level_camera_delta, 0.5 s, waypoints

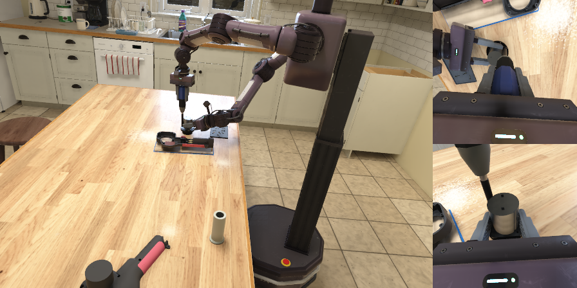R -85 674 1411, -78 41 47, 51 0 86, 45. L -120 533 1404, 3 100 1, -96 3 29, 32. Base. Camera 725, 4 48 87, 100 -9 0

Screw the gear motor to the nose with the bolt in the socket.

R502506498500500498490 L501510499500500500468 B500499500
